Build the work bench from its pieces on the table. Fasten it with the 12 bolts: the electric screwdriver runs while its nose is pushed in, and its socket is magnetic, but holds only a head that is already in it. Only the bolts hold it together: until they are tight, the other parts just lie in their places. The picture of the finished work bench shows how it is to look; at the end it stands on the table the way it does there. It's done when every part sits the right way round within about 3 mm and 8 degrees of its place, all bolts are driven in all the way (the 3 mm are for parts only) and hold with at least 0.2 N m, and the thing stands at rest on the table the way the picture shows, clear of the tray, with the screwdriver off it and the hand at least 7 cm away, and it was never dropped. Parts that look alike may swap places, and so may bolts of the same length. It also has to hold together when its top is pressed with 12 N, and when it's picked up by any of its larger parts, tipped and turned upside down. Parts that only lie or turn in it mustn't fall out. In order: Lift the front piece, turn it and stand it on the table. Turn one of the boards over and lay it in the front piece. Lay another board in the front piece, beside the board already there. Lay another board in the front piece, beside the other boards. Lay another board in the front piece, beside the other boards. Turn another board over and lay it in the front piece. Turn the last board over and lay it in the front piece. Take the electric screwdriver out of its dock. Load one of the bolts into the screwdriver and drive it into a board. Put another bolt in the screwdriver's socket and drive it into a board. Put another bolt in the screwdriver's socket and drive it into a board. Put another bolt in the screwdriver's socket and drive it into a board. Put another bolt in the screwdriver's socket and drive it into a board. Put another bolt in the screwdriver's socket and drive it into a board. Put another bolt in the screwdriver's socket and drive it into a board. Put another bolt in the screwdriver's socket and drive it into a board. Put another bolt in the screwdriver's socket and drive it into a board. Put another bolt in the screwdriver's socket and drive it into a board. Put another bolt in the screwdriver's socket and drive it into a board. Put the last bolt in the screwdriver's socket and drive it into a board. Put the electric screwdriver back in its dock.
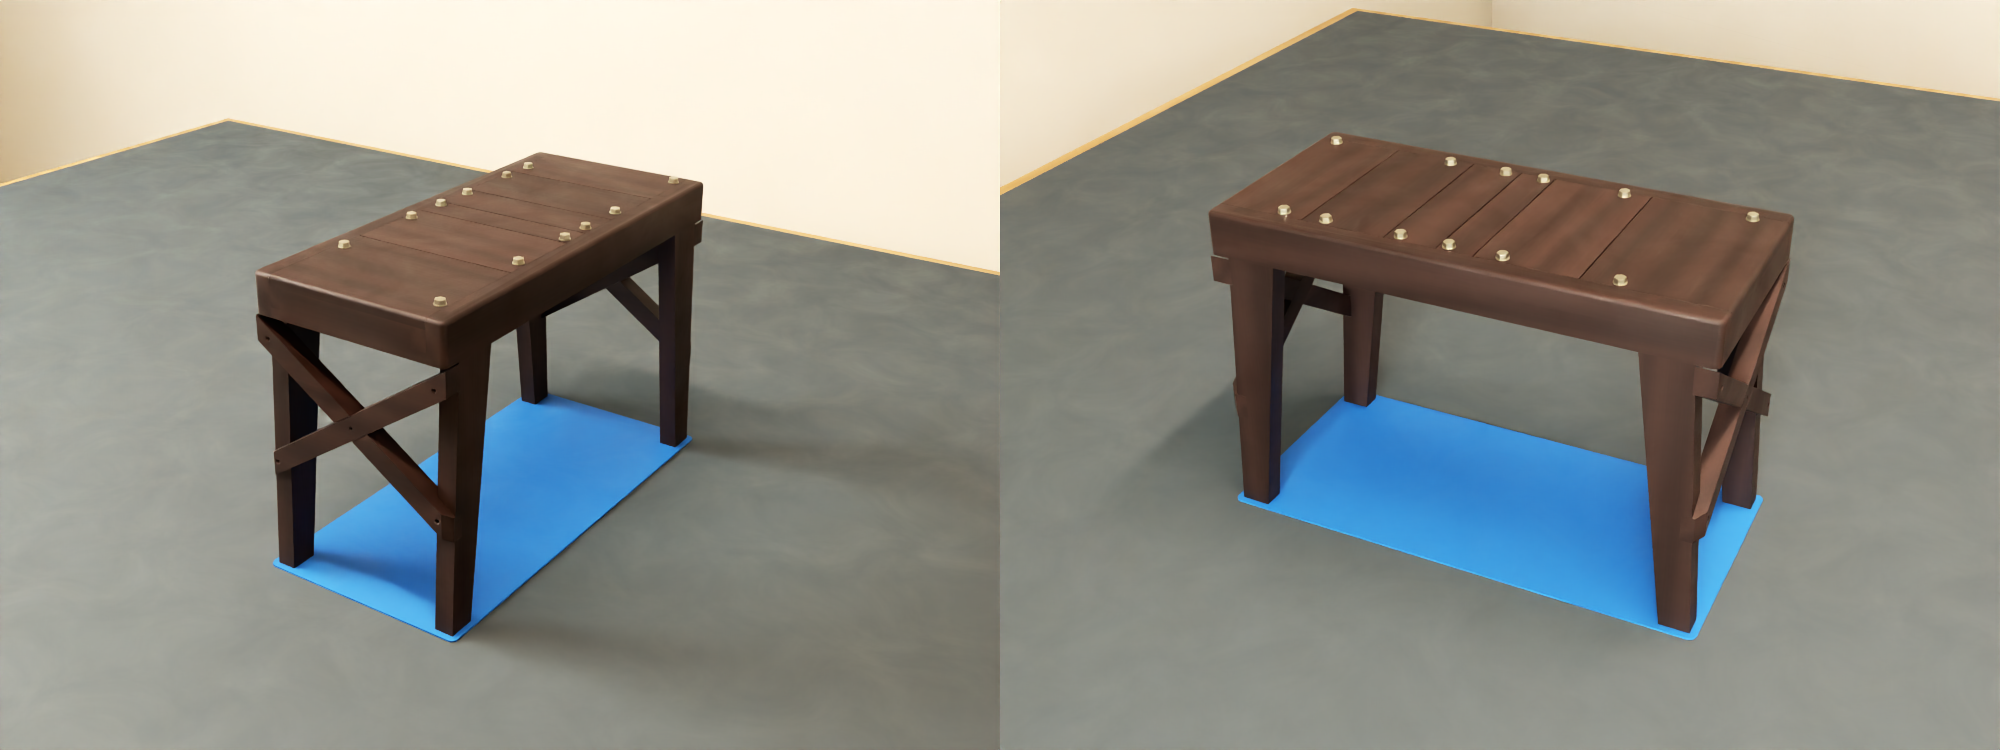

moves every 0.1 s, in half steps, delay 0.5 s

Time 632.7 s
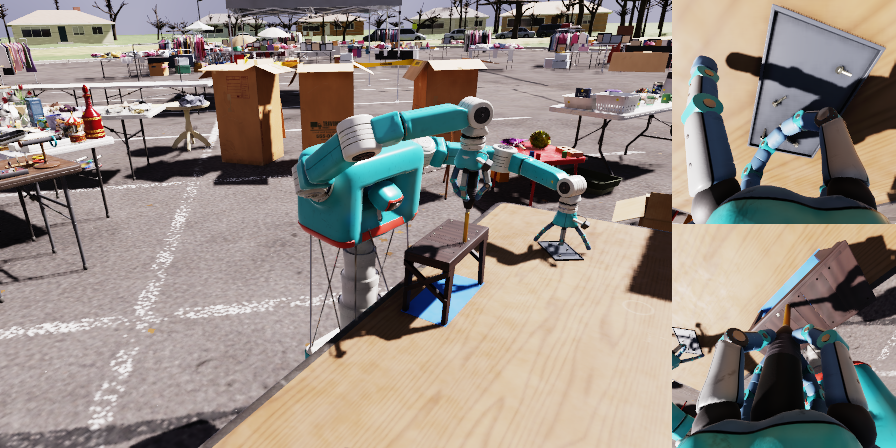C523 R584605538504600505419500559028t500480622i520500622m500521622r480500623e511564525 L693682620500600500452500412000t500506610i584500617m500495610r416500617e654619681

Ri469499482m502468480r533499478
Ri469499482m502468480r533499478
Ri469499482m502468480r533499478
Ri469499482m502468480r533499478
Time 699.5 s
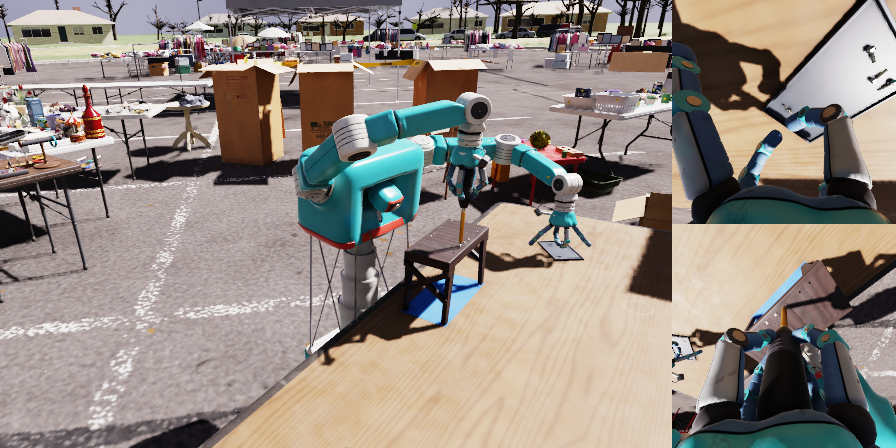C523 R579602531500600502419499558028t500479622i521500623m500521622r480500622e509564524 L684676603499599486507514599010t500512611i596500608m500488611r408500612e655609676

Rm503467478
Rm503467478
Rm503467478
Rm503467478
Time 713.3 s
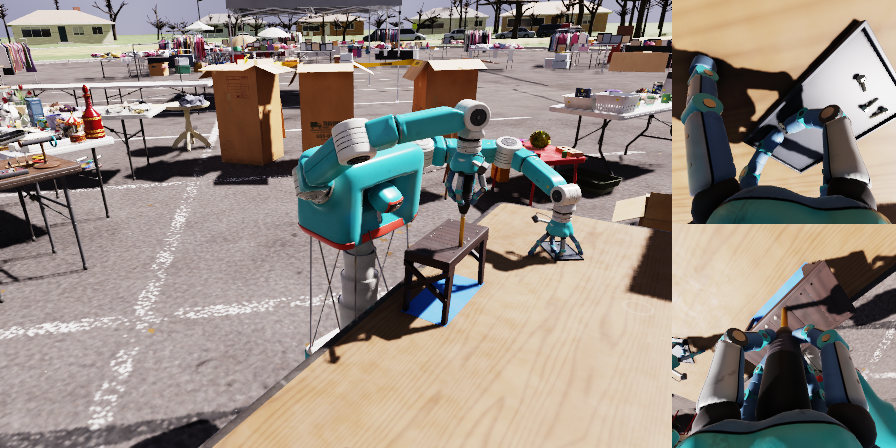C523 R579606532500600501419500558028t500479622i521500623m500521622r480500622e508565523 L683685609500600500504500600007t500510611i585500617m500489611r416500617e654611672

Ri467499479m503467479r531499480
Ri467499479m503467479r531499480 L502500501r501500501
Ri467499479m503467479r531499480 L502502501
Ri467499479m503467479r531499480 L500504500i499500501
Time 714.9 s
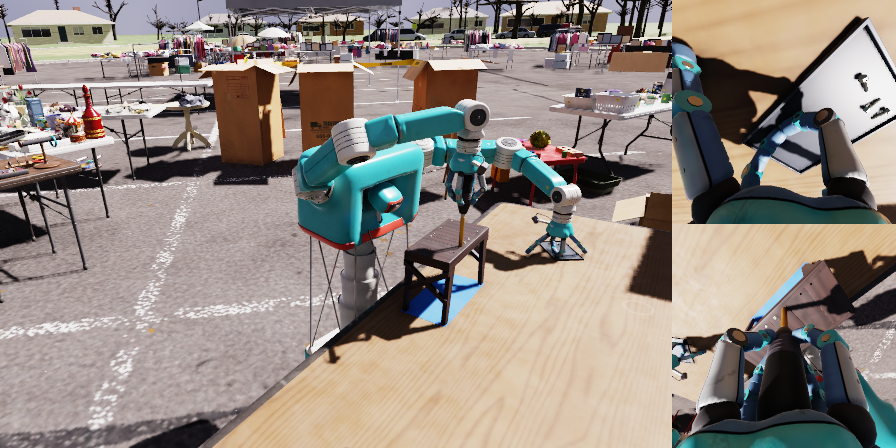C523 R579606532500600501419500558028t500479622i521500623m500521622r480500622e508566523 L684686609500600500504500600000t500505610i595500609m500494610r405500609e654612672

Ri467499479m503467479r531499480 L499498502i496500503r504500503
Ri467499479m503467479r531499480 L499494502r503500502
Ri467499479m503467479r531499480 L499488502r503500502
Ri467499479m503467479r531499480 L499482502t500498499i497500502m500504498r503500502
Ri467499479m503467479r531499480 L498478499t500497498i497500502m500505497r504500502
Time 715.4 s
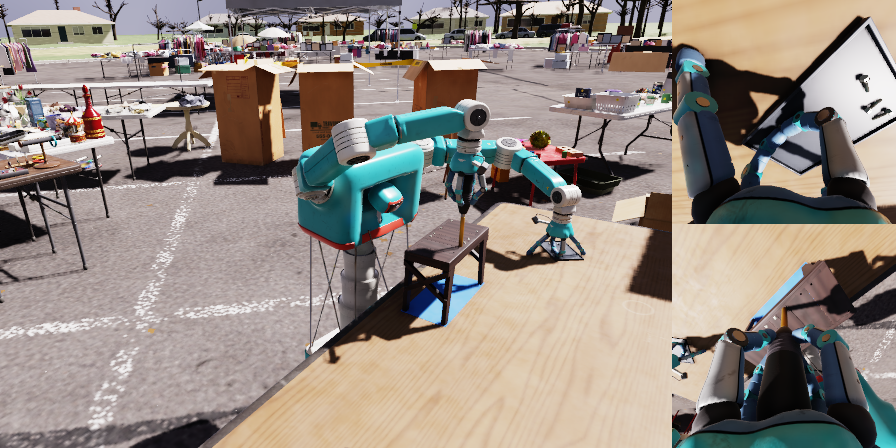C523 R579606531500600501419500558028t500479622i521500623m500521622r480500622e508566523 L684686609500600500504500600000t500506609i591500613m500494609r409500613e654612672

Ri467499479m503467479r531499480 L498480499i496500502m500506497r504500503
Ri467499479m503467479r531499480 L498482499t500496497i496500503m500507495r505500503
Ri467499479m503467479r531499480 L500486500t500495497i495500503m500508495r505500503
Ri467499479m503467479r531499480 Lt500494496i495500503m500509494
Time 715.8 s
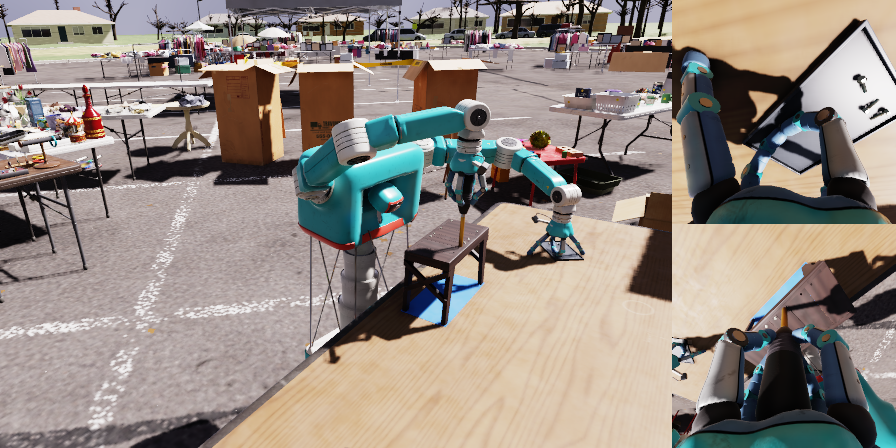C523 R579606531500600501419500558028t500479622i521500623m500521622r480500622e508566523 L684685609500600500504500600000t500506610i588500615m500494610r412500615e654611672

Ri467499479m503467479r531499480 Lm500509493r505500502
Ri467499479m503467479r531499480 Li496500502r505500502
Ri467499479m503467479r531499480 Li496500502r504500502
Ri467499479m503467479r531499480 Lm500509494r503500502
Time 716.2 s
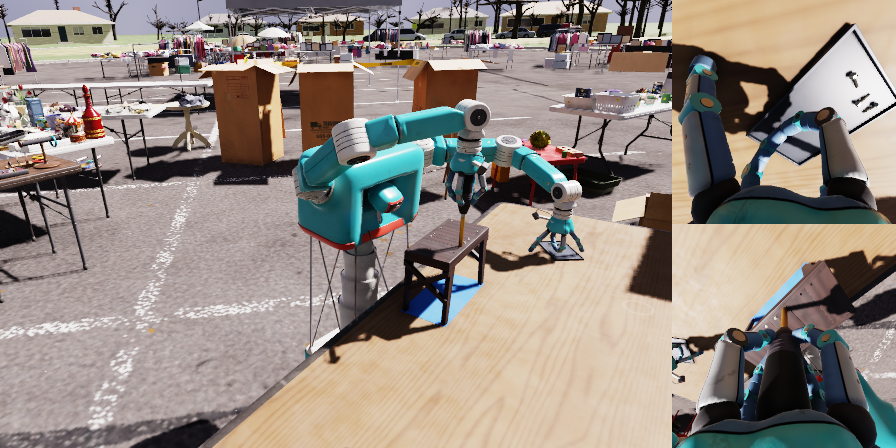C523 R579606531500600501419500558028t500479622i521500623m500521622r480500622e508565523 L684682609500600500504500600000t500506610i585500617m500495610r416500618e654609673

Ri467499479m503467479r531499480 Lt500496497i497500501m500507495
Ri467499479m503467479r531499480 Lm500506496
Ri467499479m503467479r531499480 Lt500497498m500505496
Ri467499479m503467479r531499480 Li501500500m500504497r499500499
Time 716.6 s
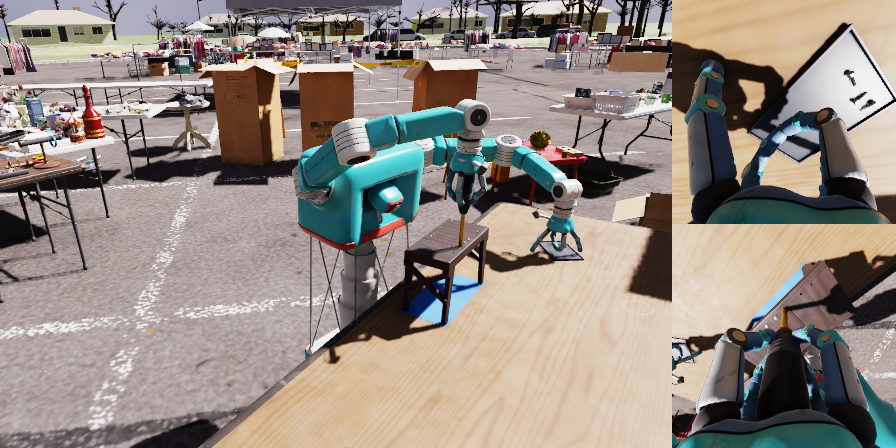C523 R579606531500600501419500558028t500479622i521500623m500521622r480500622e508565523 L684682609500600500504500600000t500505610i578500621m500495610r423500621e654609673

Ri467499479m503467479r531499480 Li502500499r497500499
Ri467499479m503467479r531499480 Lt500498498i503500498r496500498
Ri467499479m503467479r531499480 Li504500498m500503497r496500498
Ri467499479m503467479r531499480 Li504500498r497500498
Ri467499479m503467479r531499480 Li504500498m500503498r497500498
Ri467499479m503467479r531499480 Lt500498499r497500498
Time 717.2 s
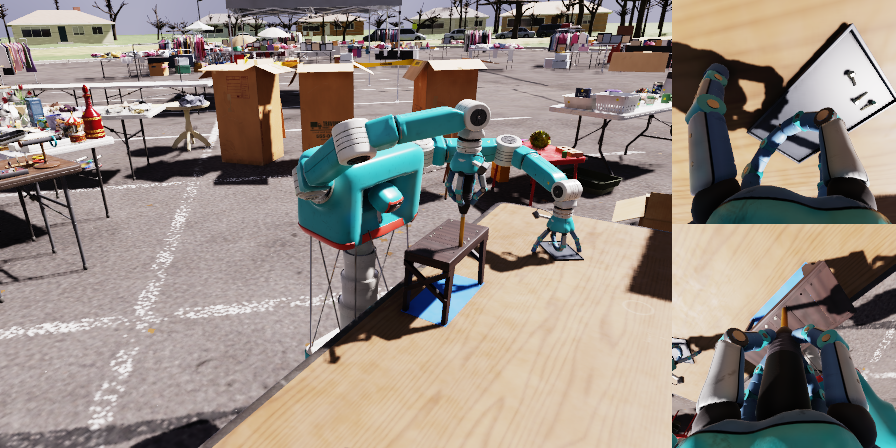C523 R579606531500600501419500558028t500479622i521500623m500521622r480500622e508565523 L684682609500600500504500600000t500505611i577500621m500495611r424500622e654609673

Ri467499479m503467479r531499480 Li502500499
Ri467499479m503467479r531499480 Li502500499r498500499
Ri467499479m503467479r531499480
Ri467499479m503467479r531499480
Ri467499479m503467479r531499480 Lr499500500
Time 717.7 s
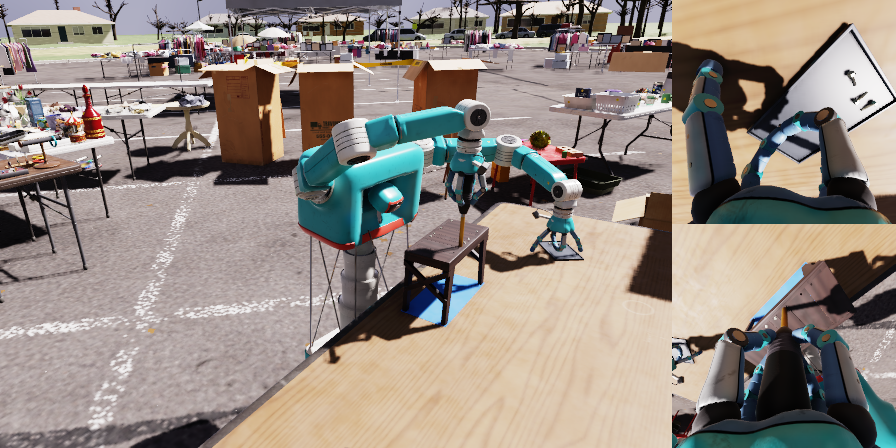C523 R579606531500600501419500558028t500479622i521500623m500521622r480500622e508565523 L684682609500600500504500600000t500506610i581500619m500494610r419500619e654609673

Ri467499479m503467479r531499480 Li501500499
Ri467499479m503467479r531499480
Ri467499479m503467479r531499480 Lr500500499
Ri467499479m503467479r531499480 Lr499500499
Ri467499479m503467479r531499480 Lr499500499
Ri467499479m503467479r531499480
Ri467499479m503467479r531499480
Rt501523487i467499479m503468478r531499480
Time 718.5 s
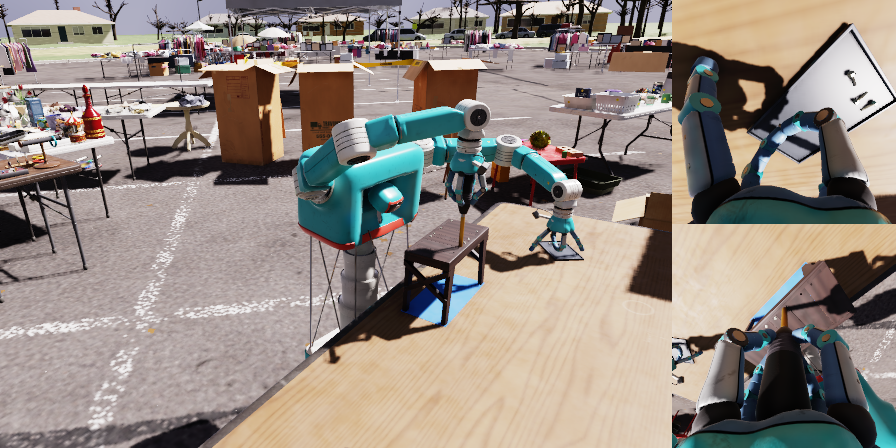C523 R579606531500600501419500558028t500479622i521500623m500521622r480500622e508565523 L684682609500600500504500600000t500505611i584500617m500494611r415500617e654609673

Rt501523487i467499479m503468478r531499480
Rt501523487i467499479m503468479r531499480
Rt501523487i467499479m503468479r531499480
Rt501523487i467499479m503468479r531499480
Rt501523487i467499479m503468479r531499480
Rt501523487i467499479m503468479r531499480
Rt501523487i467499479m503468479r531499480
Rt501523487i467499479m503468479r531499480
Rt501523487i467499479m503468479r531499480
Rt501523487i467499479m503468479r531499480
Rt501523487i467499479m503468479r531499480
Rt501523487i467499479m503468479r531499480
Rt501523487i467499479m503468479r531499480
Rt501523487i467499479m503468479r531499480
Rt501523487i467499479m503468479r531499480
Rt501523487i467499479m503468479r531499480
Rt501523487i467499479m503468479r531499480
Rt501523487i467499479m503468479r531499480
R499504502t501523487i467499479m503468479r531499480 L500494500
R499502502t501523487i467499479m503468479r531499480 L500488500
R499498502t501523487i467499479m503468479r531499480 L496480499500504500500
R499494502t501523487i467499479m503468479r531499480 L488472499499512502500
R499490502t501523487i467499479m503468479r531499480 L480462498499524502500
R498486503t501523487i467499479m503468479r531499480 L469454495497536500500
R498478503t501523487i467499478m503468479r531499480 L457448491496546502500
R500470507501500498500t501523487i466499478m503468479r531499480 L448446494495556504500
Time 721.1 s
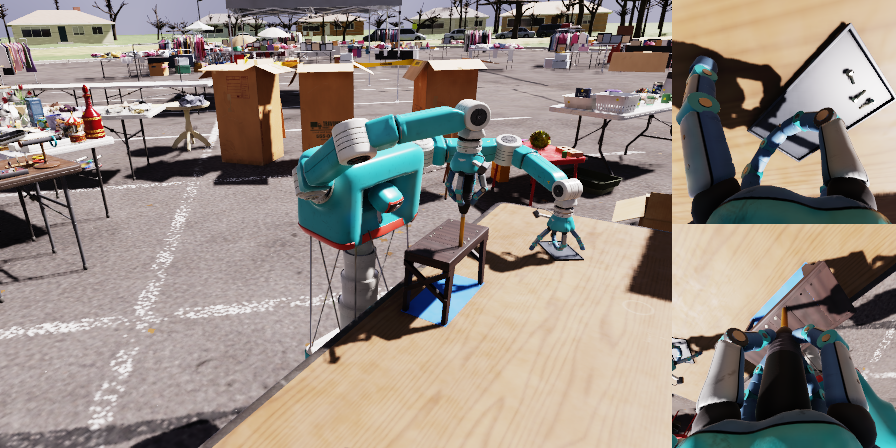C523 R579606531500600501419500559028t500479622i521500623m500521622r480500622e508565523 L683680608500600500505500600000t500505611i584500617m500494611r415500617e654608673

R504470515504500495500t501523487i466499478m503468479r531499480 L444448492492564504500
R512470528510500490500t501523487i466499478m503468479r531499480 L444452492491566506500
R520466544517500483500t501523487i466499478m503468479r531499480e495490504 L443452490488564506500
R527462562523500475500t501523487i466499478m503468479r531499480 L445452490483560507500
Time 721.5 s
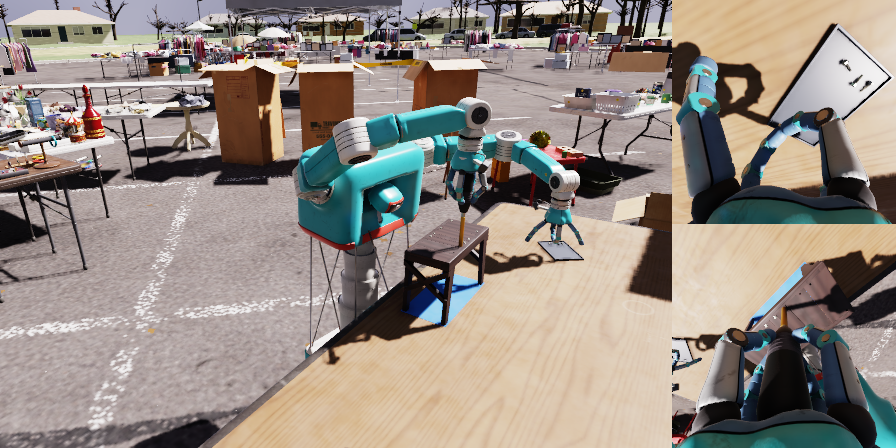C523 R579604531500600501419499558028t500479622i521500623m500521622r480500622e508565524 L677671607499600498530502595000t500505611i584500617m500494611r415500617e654604676

R532458575527500470500t501523487i466499478m503468479r531499480 L445452490480560507500
R536460583531500468500t501523487i466499478m503468479r531499480 L447454491479558509500
R539460585532500466500t501523487i466499478m503468479r531499480 L449456492474556508500
R539462585531500468500t501523487i466499478m503468479r531499480 L450456494470556510500
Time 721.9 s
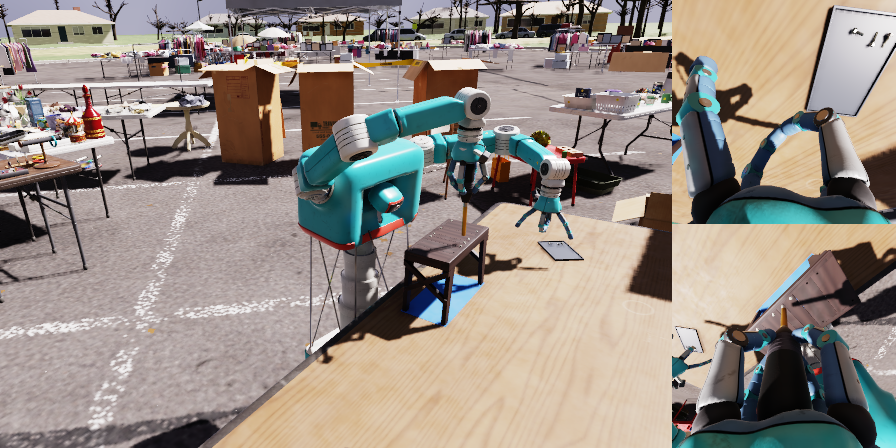C523 R582598537507599509419501558028t500479622i521500623m500521622r480500622e509563525 L665661604493600493571510570000t500505611i584500617m500494611r415500617e654600679

R540470581528500471500t501523487i466499478m503468479r531499480 L452456495467554508500
R539484573523500475500t501523487i466499477m503468479r531499480 L453456493464550509500
R537500561517500480500t501523487i466499477m503468479r531499480 L455458494460548508500
R537516551511500488500t501523487i466499477m503468479r531499480 L455458494457546508500
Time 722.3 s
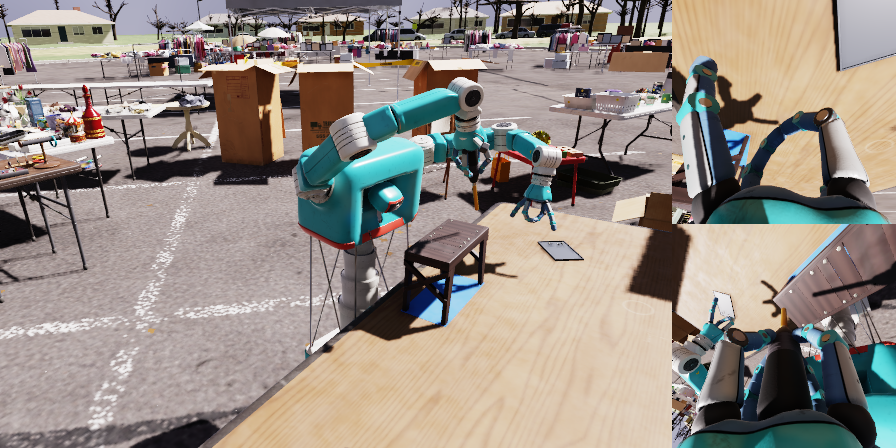C523 R591590555529591530420506559028t500479622i521500623m500521622r480500622e508563524 L654651602482597481593523530000t500505611i584500617m500494611r415500617e654598684

R533524544t501523487i466499477m503468479r531499480 L456460495455544507500
R526526532501500498500t501523487i466499477m503468479r531499480 L458460494451542506500
R517520520t501523487i466499477m503468479r531499480 L459460495448538507500
R511512513t501523487i466499477m504468479r531499480 L459462495448534507500
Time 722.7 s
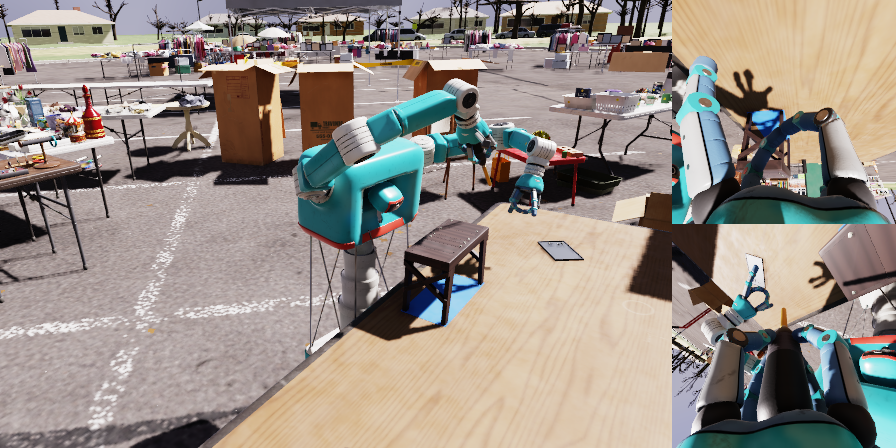C523 R599587571545578545421510561028t500479622i521500623m500521622r480500622e510566524 L643642599467588466594530486000t500505611i584500617m500494611r415500617e653600690

R506506509t501523487i466499477m504468479r531499480 L464468496449528505500r501500500
Rt501523487i466499477m504468479r531499480 L471474496455522504500
Rt501523487i466499477m504468479r531499480 L477478498465516504500e498518513
Rt501523487i466499477m504468479r531499480e497494500 L483484500478510504500
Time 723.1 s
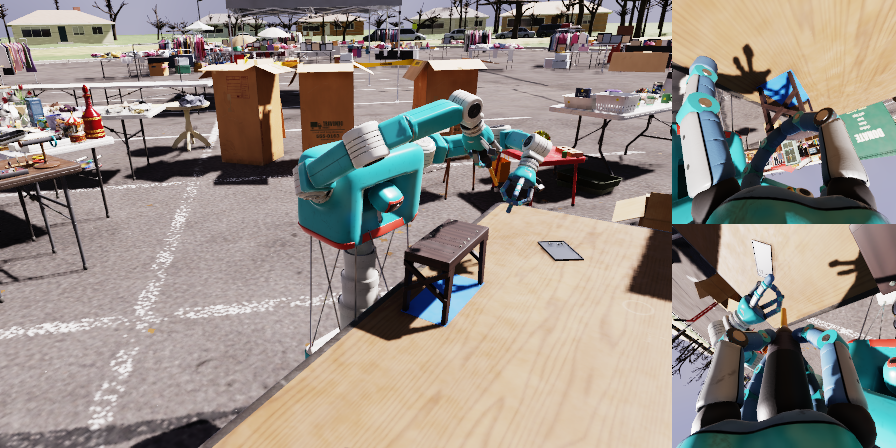C523 R606592578546576546422511561028t500479622i521500623m500521622r480500622e516568526 L634633597450571450583522448000t500505611i584500617m500495611r415500617e652604696

Rt501523487i466499477m504468479r531499480 L490488500487506501500e499508502
Rt501523487i466499477m504468479r531499480
Rt501523487i466499477m504468479r531499480
Rt501523487i466499477m504468479r531499480
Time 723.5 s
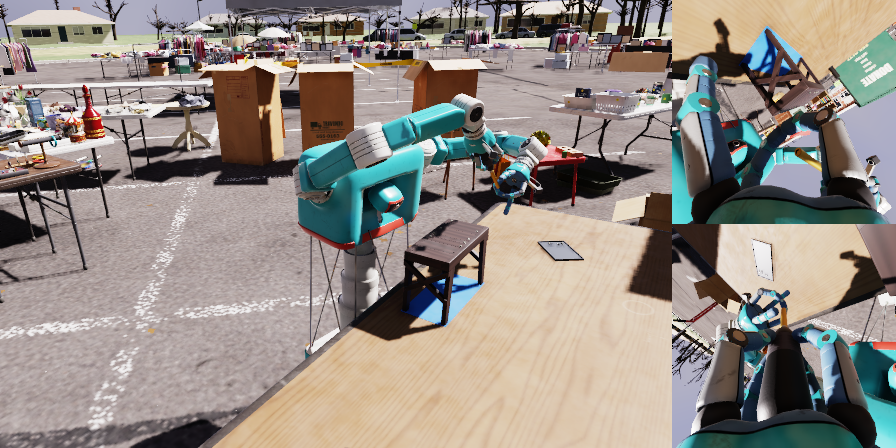C523 R607594579546576546422511561028t500479622i521500623m500521622r480500622e517569526 L627627596438551440572504430000t500505611i584500617m500495611r416500617e652609700

Rt501523487i466499477m504468479r531499480 L497496500
Rt501523487i466499477m504468479r531499480
Rt501523487i466499477m504468479r531499480
Rt501523487i466499477m504468479r531499480
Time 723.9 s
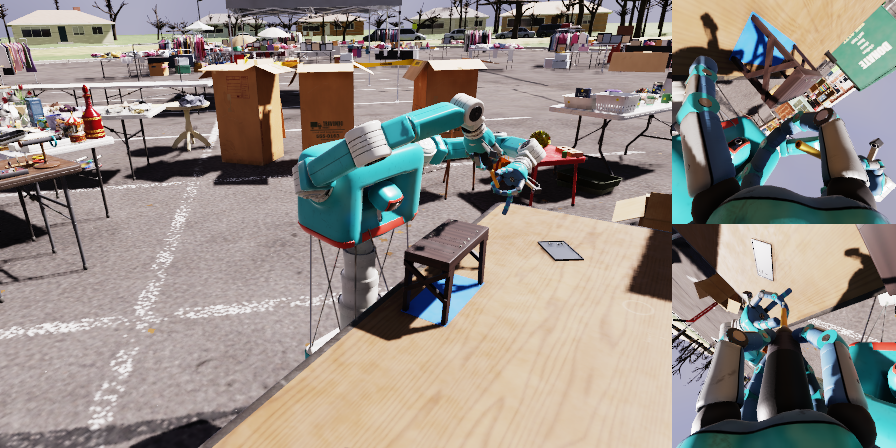C523 R607594579546576546422511561028t500479622i521500623m500521622r480500622e517568526 L626626596437547438570500428000t500505611i584500617m500495611r416500617e651610700

Rt501523487i466499477m504468479r531499480
Rt501523487i466499477m504468479r531499480
Rt501523487i466499477m504468479r531499480
Rt501523487i466499477m504468479r531499480
Rt501523487i466499477m504468479r530499480
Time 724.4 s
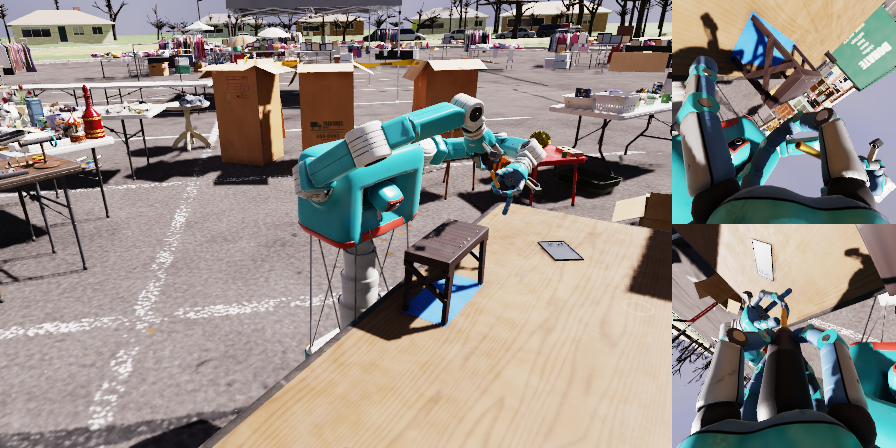C523 R607594579546576546422511561028t500479622i521500623m500521622r480500622e517568526 L626626596437547438570500428000t500505611i584500617m500495611r416500617e651610700

Rt501523487i466499477m504468479r530499480
Rt501523487i466499477m504468479r530499480
R502502501498496496500t501523487i466499477m504468479r530499480
R504510501495492494500t501523487i466499477m504468479r530499480
R507514500494490495500t501523487i466499477m504468479r530499480
R509512501494492495500t501523487i466499477m504468479r530499481
R506508505t501523487i466499477m504468479r530498481
R501504506500498497500t501523487i466499477m504468480r530498481
R501500506t501523487i466499477m504468480r530498481
R500498503t501523487i466499477m504468480r530498481 L499496502
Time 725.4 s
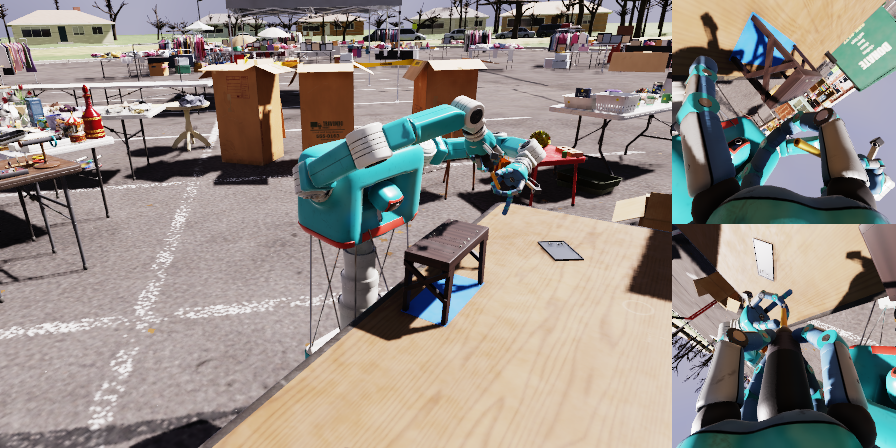C523 R608596579547575546420514558028t500479622i521500623m500521622r480500622e518570526 L626626596437547438570500428000t500505611i584500617m500495611r416500617e651610700

R500498503t501523487i466499477m504468479r530498481
Rt501523487i466499477m504468479r530498481
R499496502t501523487i466499477m504468479r530498481
Rt501523487i466499477m504468479r530498481
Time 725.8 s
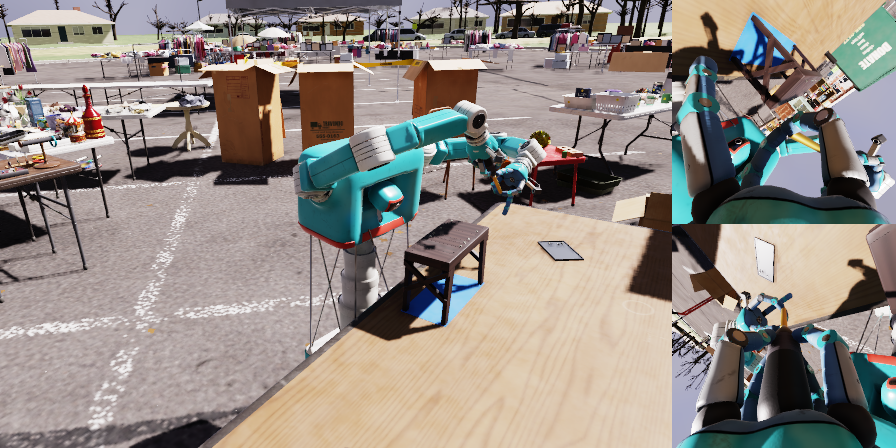C523 R609598580547575546418517555028t500479622i521500623m500521622r480500622e519571526 L626626596437547438570500428000t500505611i584500617m500495611r416500617e651610700

R500494503t501523487i466499477m504468479r530498481
Rt501523487i466499477m504468479r530498481
R499492504t501523487i466499477m504468479r530498481
Rt501523487i466499477m504468479r530498481
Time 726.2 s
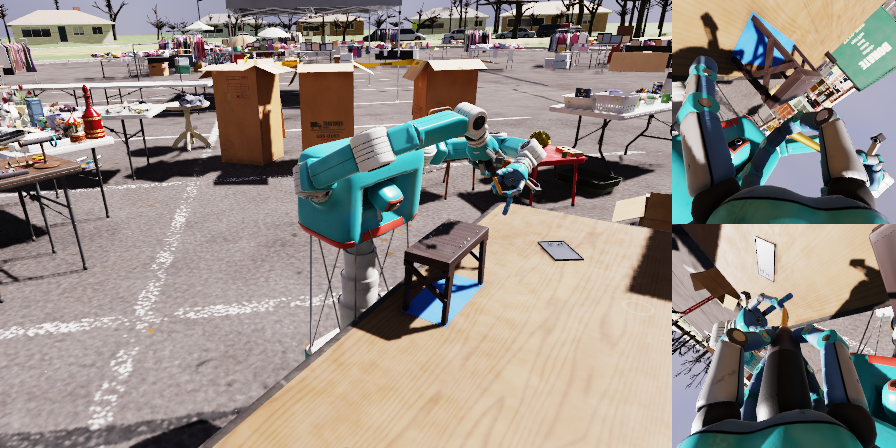C523 R609599580547575546418517555028t500479622i521500623m500521622r480500622e519571526 L626626596437547438570500428000t500506611i584500617m500494611r416500617e651610700

Rt501523487i466499477m504468479r530498481
R500494503t501523487i466499477m504468479r530498481
Rt501523487i466499477m504468479r530498481
R499496502i466499477m504468479r530498480
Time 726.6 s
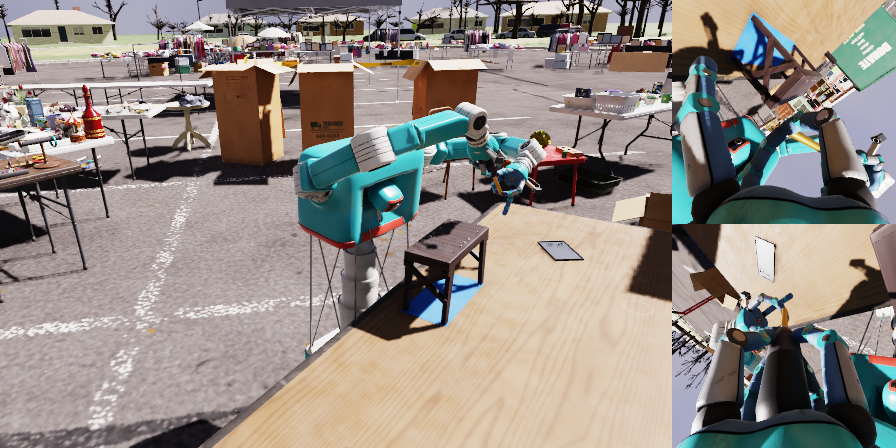C523 R610599580547575546418517555028t500479622i521500623m500521622r480500622e520571526 L626626596437547438570500428000t500506611i584500617m500494611r416500617e651610700

R497498500i467499477m504468479r530498480
Ri467498477m504468479r530498480
R497498500t501523487i467498478m504468479r530498481
Rt501523487i467498478m504468479r530498481
Rt501523487i467498478m504468479r530498481
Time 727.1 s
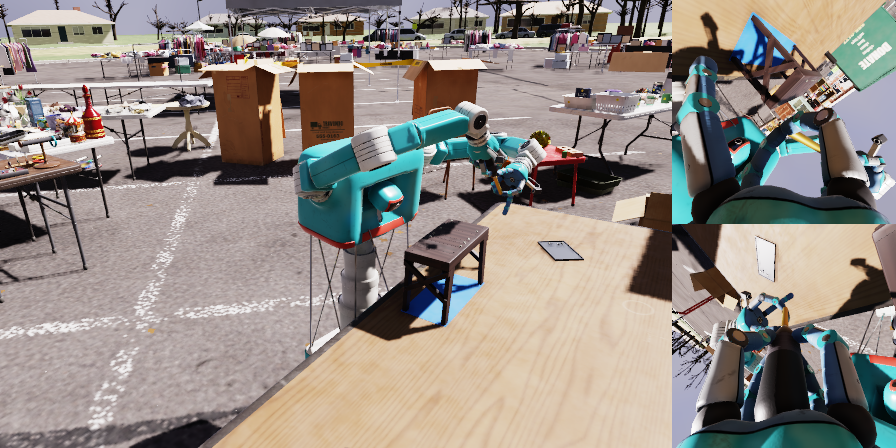C523 R610599580547575546418517555028t500479622i521500623m500521622r480500622e520571527 L626626596437547438570500428000t500506611i584500617m500494611r416500617e651610700

Rt501523487i467498478m504468479r530498481
Rt501523487i467498478m504468479r530498481
Rt501523487i467498478m504468479r530498481 Li501500500m500502498r499500500
Rt501523487i467498478m504468479r530498481 Li502500499r498500499
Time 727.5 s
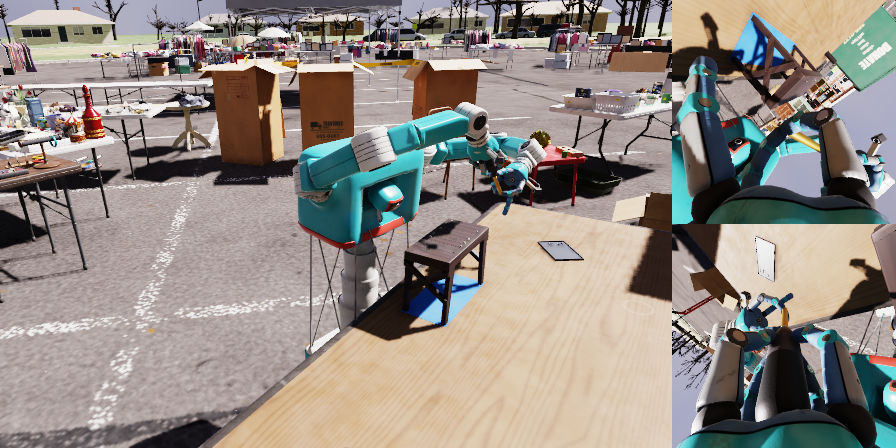C523 R610599580547575546418517555028t500479622i521500623m500521622r480500622e520571526 L626626596437547438570500428000t500506611i584500617m500494611r416500617e651610700

Rt501523487i467498478m504468479r530498481 Lt500499499i502500499r498500499
Rt501523487i467498478m504468479r530498481 Li502500499m500502499r498500499
Rt501523487i467498478m504468479r530498481 Li502500498r497500499
Rt501523487i467498478m504468479r530498481 Li502500498r497500498
Rt501523487i467498478m504468480r530498481 Li502500499
Rt501523487i467498478m504468480r530498481 Li502500499m500501499r497500497
Rt501523487i467498478m504468479r530498481 L499496502i502500499
Rt501523487i467498478m504468479r530498481 L500500503
Rt501523487i467498478m504468479r530498481 L504506505
